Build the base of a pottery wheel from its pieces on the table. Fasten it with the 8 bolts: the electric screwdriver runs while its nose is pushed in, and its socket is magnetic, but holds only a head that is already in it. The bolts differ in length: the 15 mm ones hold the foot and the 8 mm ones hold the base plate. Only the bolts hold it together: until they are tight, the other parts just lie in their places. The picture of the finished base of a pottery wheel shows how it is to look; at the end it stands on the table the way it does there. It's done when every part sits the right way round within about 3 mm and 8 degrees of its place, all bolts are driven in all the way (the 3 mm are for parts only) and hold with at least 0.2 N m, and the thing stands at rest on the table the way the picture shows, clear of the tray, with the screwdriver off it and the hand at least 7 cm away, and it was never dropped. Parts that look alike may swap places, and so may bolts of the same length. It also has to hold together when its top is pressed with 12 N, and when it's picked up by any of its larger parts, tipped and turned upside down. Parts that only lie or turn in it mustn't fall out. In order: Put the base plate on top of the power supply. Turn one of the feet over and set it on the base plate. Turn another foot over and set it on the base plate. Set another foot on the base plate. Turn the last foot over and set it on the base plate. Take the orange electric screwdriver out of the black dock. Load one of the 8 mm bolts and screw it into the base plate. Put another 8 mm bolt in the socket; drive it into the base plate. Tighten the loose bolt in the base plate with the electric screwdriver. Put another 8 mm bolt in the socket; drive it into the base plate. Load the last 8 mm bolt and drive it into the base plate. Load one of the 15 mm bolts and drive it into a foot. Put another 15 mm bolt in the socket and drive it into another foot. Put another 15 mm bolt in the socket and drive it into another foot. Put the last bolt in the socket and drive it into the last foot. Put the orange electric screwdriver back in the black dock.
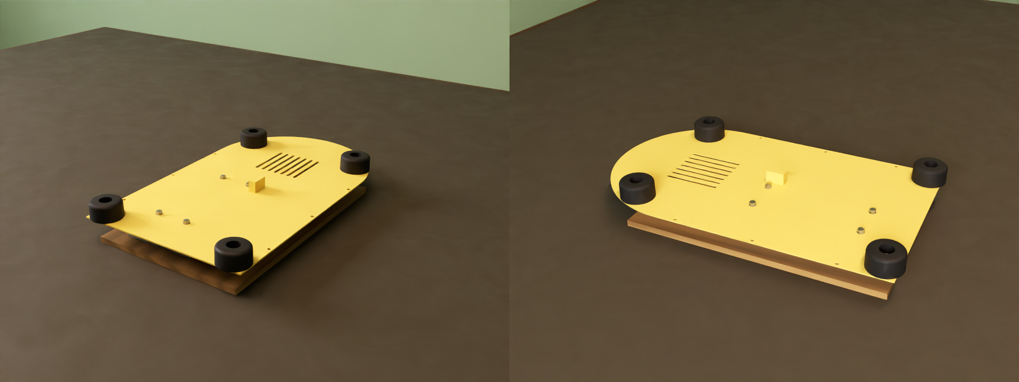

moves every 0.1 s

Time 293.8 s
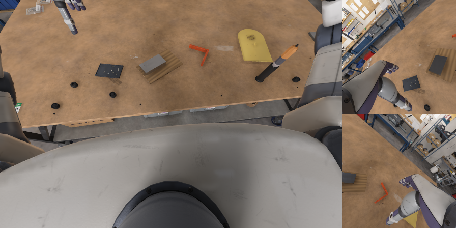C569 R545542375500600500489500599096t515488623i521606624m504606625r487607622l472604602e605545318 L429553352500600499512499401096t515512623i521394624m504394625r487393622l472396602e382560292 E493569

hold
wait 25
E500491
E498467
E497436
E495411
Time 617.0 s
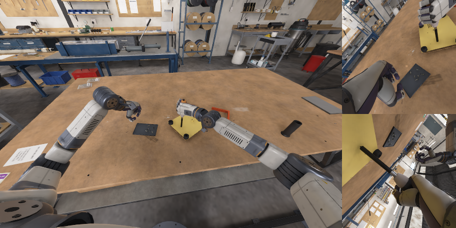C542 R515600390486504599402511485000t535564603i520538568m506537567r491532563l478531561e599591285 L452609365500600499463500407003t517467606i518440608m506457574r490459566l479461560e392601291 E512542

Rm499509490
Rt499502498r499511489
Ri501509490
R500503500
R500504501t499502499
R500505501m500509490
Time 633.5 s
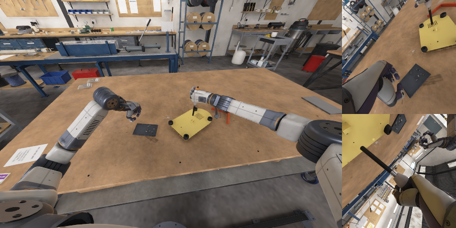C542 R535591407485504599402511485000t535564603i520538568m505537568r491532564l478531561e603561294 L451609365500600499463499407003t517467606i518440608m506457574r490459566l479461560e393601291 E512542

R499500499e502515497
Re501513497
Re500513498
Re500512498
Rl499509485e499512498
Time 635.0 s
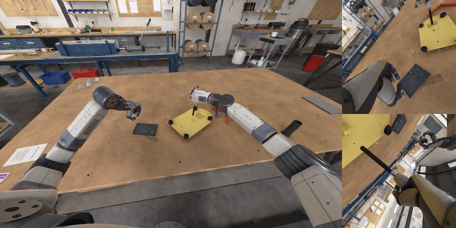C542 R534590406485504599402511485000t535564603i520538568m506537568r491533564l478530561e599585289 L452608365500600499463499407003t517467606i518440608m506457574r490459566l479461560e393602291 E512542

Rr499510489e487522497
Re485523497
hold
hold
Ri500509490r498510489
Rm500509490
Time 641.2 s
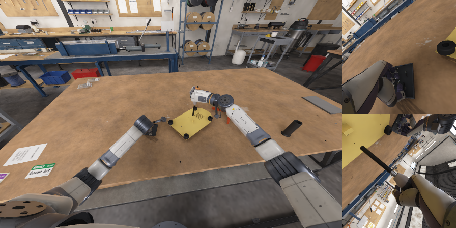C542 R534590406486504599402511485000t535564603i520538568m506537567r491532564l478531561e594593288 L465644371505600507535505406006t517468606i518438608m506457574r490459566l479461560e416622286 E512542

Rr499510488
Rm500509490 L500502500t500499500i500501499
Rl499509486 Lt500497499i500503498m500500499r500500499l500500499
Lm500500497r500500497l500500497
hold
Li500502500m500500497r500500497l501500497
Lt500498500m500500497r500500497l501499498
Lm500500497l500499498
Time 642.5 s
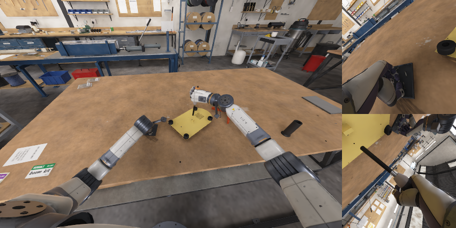C542 R534590406486504599402511485000t535564603i520538568m506537568r491532563l478531561e594593288 L465644371505600507535505406000t518463605i519443607m507456566r490459559l479460554e416622286 E512542

Ri501509490 Li500501500
Rr498510489 L500501500t500499500
Lt500499500i500501500
L500500500t500499500i500501500
Lt500499500i500501500
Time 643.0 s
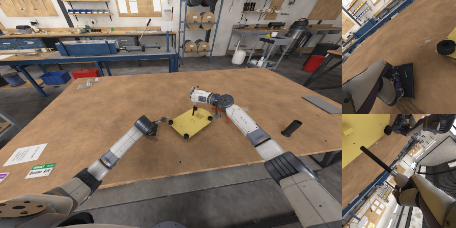C542 R534590406486504599402511485000t535564603i520538568m506537568r490532563l478531561e594593288 L465644371505600507535505406000t518462605i519444607m507456566r490459559l479460554e416622286 E512542

Lt500499500i500501500
Lt500499500i500501500
Rr499511489 Lt500499500i500501500
Lt500499500i500501500
Lt500499500i500501500
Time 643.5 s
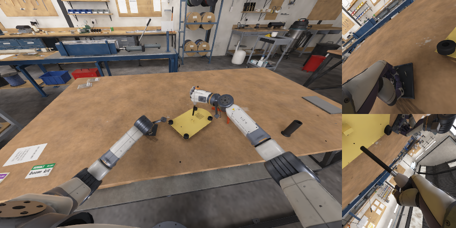C542 R534590406486504599402511485000t535564603i520538568m506537568r491533564l478531561e594593288 L465644371505600507535505406000t518461605i519445607m507456566r490459559l479460554e416622286 E512542

L500501500t500499500i500501500
Li500501500
L500502499499500500500t500499500i500501500
Rl501509485
hold
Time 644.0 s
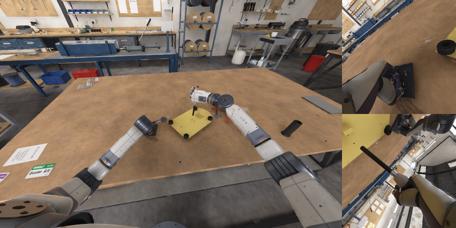C542 R534590406486504599402511485000t535564603i520538568m506537568r491533564l478531561e594593288 L465644371505600507535504406000t518460605i519446607m507456566r490459559l479460554e416622286 E512542

hold
Ri502509490
Rl500509485 Le507506495
L500501500t500498499i500503499m500500499r500499499l500499499
Ri501509490m499509491 L500499500m500500498r500499498
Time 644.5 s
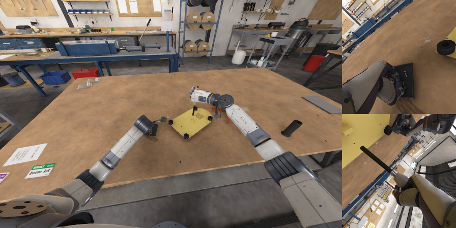C542 R534590406486504599402511485000t535564603i521538568m506537568r491533564l479531561e594593288 L465644371505600506535504406000t518460605i519446607m507456566r490458559l478459553e418623285 E512542

L499495500t500497499r500499498l500499498
L499490500m500499498r500499498
L498485499r500499498
L496481498
L495480498i501503499m500500499l500500499
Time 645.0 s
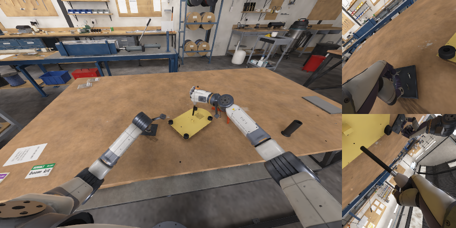C542 R534590406486504599402511485000t535564603i520538568m505537568r491533564l478531561e594593288 L464638371505600506535504406000t518460605i519446607m507455563r490457556l478459551e418622286 E512542

Rm500509490r499510489 L494483498
L496489498
L498494499t500496498i500504498
hold
L500500500
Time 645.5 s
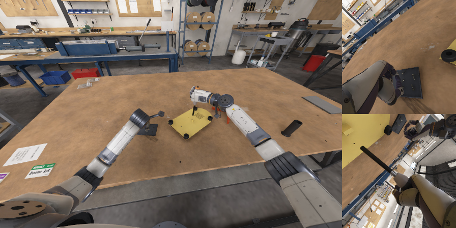C542 R534590406486504599402511485000t535564603i520538568m505537568r491533564l478531561e594593288 L463634370505600506535504406000t517460605i519447607m507455563r490457556l478459551e417621288 E512542

Ri500509490 Lt501496498
hold
Rl499509485
hold
Ri501509490
hold
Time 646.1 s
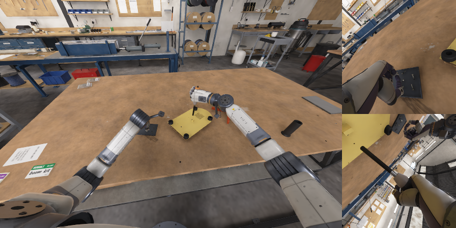C542 R534590406486504599402511485000t535564603i520538568m505537568r491533564l478531561e594593288 L463634370505600506535504406000t518460605i519447607m507455563r490457556l478459551e417621288 E512542

hold
hold
hold
hold
hold
Rl500509485
hold
hold
hold
hold
hold
Ri502509490
hold
hold
Ri501509490
Rr499510488l501509485
hold
hold
hold
Rl500509485
Rm500509489
hold
hold
hold
hold
Rm500509490
hold
Ri500509490
hold
hold
Rr499510489
Ri501509490
Rl499509486
hold
hold
hold
hold
hold
hold
hold
Rl500509485
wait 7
Rr498511489
Ri502509490
R499498499
R498496499499500501500
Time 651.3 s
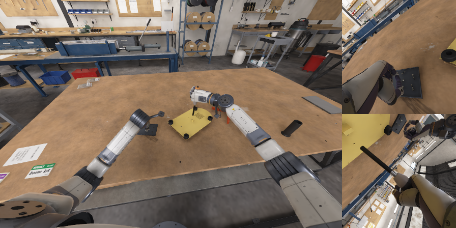C542 R534590406486504599402511485000t535564603i520538568m506537568r490532564l478531561e594593288 L463634370505600506535504406000t518460605i519447607m507455563r490457556l478459551e417621288 E512542

R497494499498500501500i501509490e504492502
R496493499497499501500l501509485e507487504
R496491499497499501500m499509491e509483504
R496491499497500502500e509482504
R496490499497501502500e509479504
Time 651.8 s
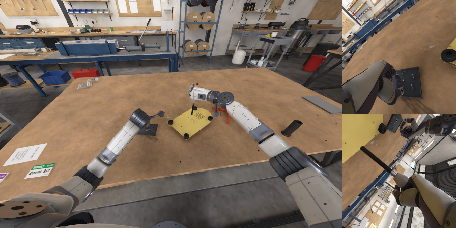C542 R533586406485507599402509484000t535564603i520538568m505537568r490533564l479531561e597587289 L463634370505600506535504406000t518460605i519447607m507455563r490457556l478459551e417621288 E512542

R496490498496501502500e510477504
R496489498496501502500r499510489l500509485e511473505
R497489499496501503500e511470505
R498489500495502503500m500509490e509468505
R499489500495503503500e508465504
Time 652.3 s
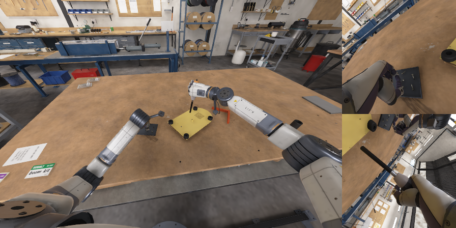C542 R531581405487512598401503486000t535564603i520538568m505537568r491533564l478531561e602574292 L463634370505600506535504406000t518460605i519447607m507455563r490457556l478459551e417621288 E512542

R500490500495504503500e507463504
R501491500495505504500e505464503
R501493500494505504500e503469503
R502494501495505504500i500509490e501473502
R502497501495506504500
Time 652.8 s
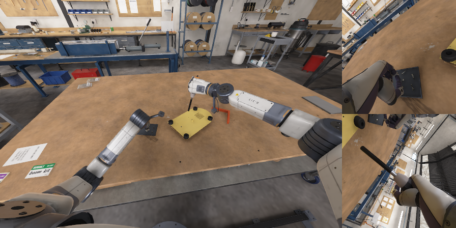C542 R531578406494519598400496494000t535564603i520538568m505537568r491533564l478531561e604559293 L463634370505600506535504406000t518460605i519447607m507455563r490457556l478459551e417621288 E512542

R502496501495506504500
R502500500494506504500
R502500501494507505500i501509490e499493501
R502502502495507505500 Le499503502
R502504502493508506500
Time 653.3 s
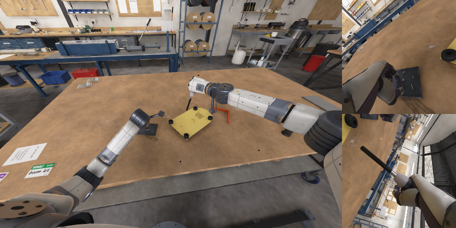C542 R533578406502526597401489505000t535564603i520538568m505537568r491533564l478531561e603554294 L463634370505600506535504406000t518460605i519447607m507455563r490457556l478459551e417621288 E512542

R501504501492509508500l499509486e498516500
R498515498492508508500 Lt502496499
R497516498494506508500e495544497
R495517498495505507500e492550495
R494519496494503507500e489551494
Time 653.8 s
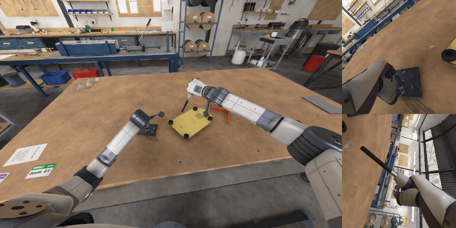C542 R533585406509536593404478518000t535564603i520538568m505537568r491533564l478531561e601571293 L463635370505600506535504406000t519459606i519447607m507455563r490457556l478459551e417621288 E512542

R492517494495502507500e486547493 Lt500496498
R489520491495500508500m500509490e483547491
R485524488494498509500r500510489e481546488
R479527484493495509500i502509490e482541487
R476525480493492509500l500509485e487530489
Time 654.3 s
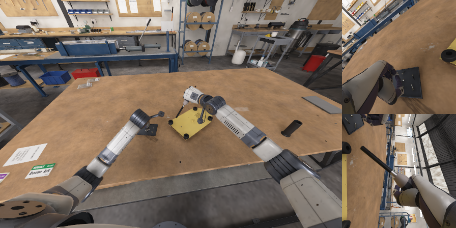C542 R526597401502548588408466521000t535564603i520538568m505537568r491533564l478531561e593593288 L463634370505600506535504406000t519459606i519447608m507455563r490457556l478459551e417621288 E512542

R476520480494491508500
R479514481495491506500e499508495
R483511484496492504500r499510489
R486508486496493504500l500509486
R488505488496494503500r498510489e501502498
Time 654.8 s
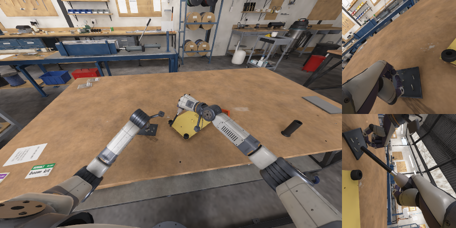C542 R515605393485553583410458511000t535564603i520538567m506537567r491533563l478531561e592598285 L463634370505600506535504406000t519459606i519447608m507455563r490457556l478459551e417621288 E512542

R489504489497494502500i501509490
R491503491498495502500
R493502493498496502500
R496501495498497501500
R498500497i500509490
